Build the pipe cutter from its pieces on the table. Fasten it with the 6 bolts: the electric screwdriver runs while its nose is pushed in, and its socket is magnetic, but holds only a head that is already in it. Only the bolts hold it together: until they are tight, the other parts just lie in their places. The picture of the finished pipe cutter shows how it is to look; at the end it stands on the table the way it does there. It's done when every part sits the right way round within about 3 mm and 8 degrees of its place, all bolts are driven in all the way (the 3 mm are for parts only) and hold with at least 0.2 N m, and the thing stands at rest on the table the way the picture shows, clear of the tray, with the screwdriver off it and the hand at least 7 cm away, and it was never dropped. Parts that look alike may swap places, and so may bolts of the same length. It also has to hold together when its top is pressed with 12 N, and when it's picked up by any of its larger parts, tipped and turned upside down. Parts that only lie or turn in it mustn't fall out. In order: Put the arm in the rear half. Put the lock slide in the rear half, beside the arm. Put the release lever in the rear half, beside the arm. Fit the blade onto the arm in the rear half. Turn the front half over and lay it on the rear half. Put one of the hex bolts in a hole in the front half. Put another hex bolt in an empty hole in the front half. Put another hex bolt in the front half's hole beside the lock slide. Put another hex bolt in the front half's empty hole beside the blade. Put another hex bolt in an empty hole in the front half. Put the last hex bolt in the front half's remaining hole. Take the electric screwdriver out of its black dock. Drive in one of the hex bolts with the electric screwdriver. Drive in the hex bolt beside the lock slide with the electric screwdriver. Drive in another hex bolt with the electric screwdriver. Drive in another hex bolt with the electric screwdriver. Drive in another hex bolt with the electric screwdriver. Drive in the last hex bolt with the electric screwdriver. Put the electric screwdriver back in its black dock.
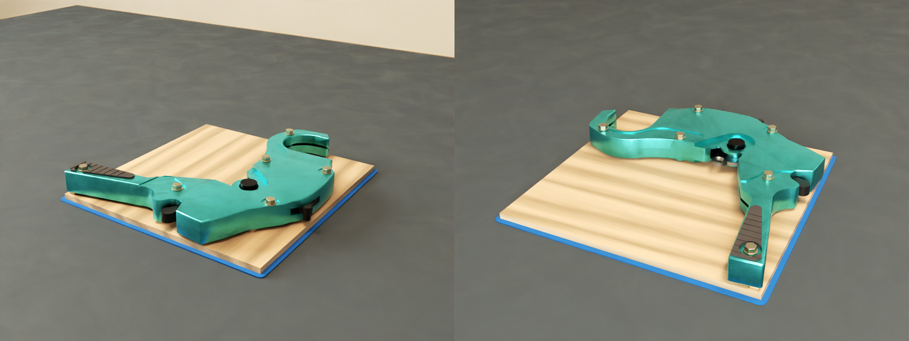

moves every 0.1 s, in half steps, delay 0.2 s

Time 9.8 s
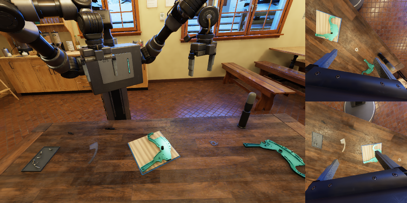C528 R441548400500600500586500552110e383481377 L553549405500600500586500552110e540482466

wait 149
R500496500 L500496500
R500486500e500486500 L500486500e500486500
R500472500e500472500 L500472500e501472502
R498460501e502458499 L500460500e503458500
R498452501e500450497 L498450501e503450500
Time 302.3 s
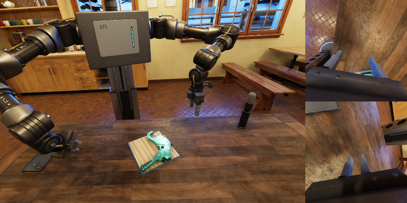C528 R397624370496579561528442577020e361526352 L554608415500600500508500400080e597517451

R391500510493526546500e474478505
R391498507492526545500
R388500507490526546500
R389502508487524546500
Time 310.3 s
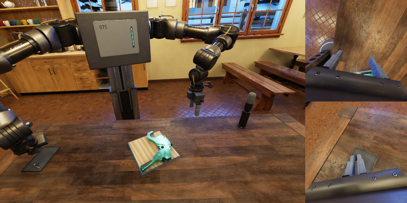C528 R352625374463577552580499560008e347524357 L554608415500600500508500400080e597517451

R612502506491494482500
R612502506490494480500
R612500506490494480500e539502485
R609498506488494481500
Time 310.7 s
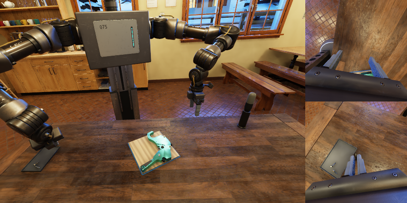C528 R375625375471585544576492564008e353524355 L554608415500600500508500400080e597517451

R612498506488492481500
R610498507488492481500
R609496506488492481500e554506485
R609496506486492483500
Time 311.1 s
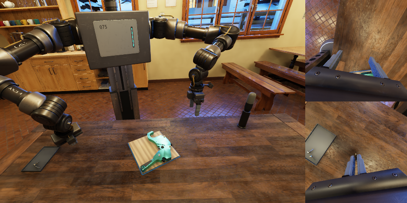C528 R398625377481592535571488569008e363525352 L554608415500600500508500400080e597517451

R609498506486492483500
R611500505486492483500
R612500503486490483500e572508494
R611498502486490483500
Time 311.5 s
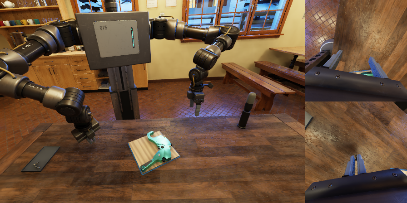C528 R422625378491596525565487575008e377527350 L554608415500600500508500400080e597517451

R614498502485492484500
R612498503485492484500
R608494504485490484500e577502508
R608494504485492484500
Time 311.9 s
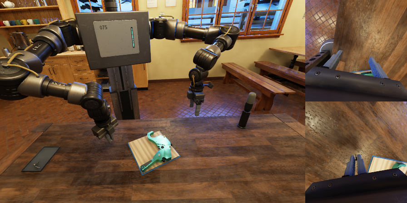C528 R446624379501599515558487580008e394529350 L554608415500600500508500400080e597517451

R612496506482492484500
R611498509483492485500e585506520
R611496509483490485500
R611496505483490485500
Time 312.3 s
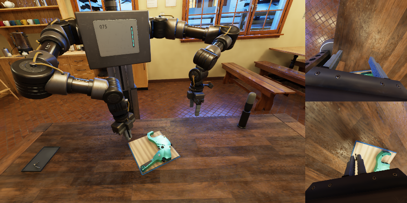C528 R469623381512599504552491585008e412530353 L554608415500600500508500400080e597517451

R608496504482492486500
R598498504483492488500e573500531
R577506503487494490500
R550518499492496493500
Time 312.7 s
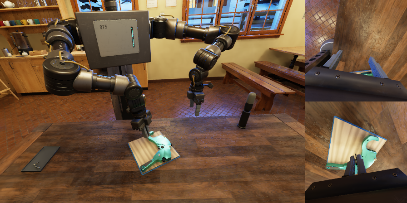C528 R492623382521597493545497589008e428531360 L554608415500600500508500400080e597517451

R522530498
R504530499
R497516500499500498500
hold
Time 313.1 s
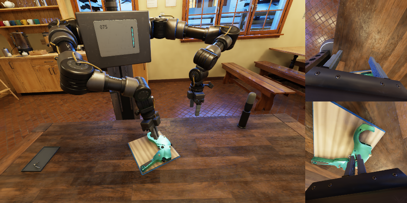C528 R499627383524597490543498590008e433533364 L554608415500600500508500400080e597517451

hold
hold
R500500500
hold
hold
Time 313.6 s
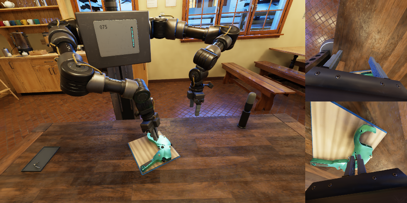C528 R499628382525596489543499590008e432535364 L554608415500600500508500400080e597517451

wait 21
R498502501498500501500
R498504501
R498506501
R499504498
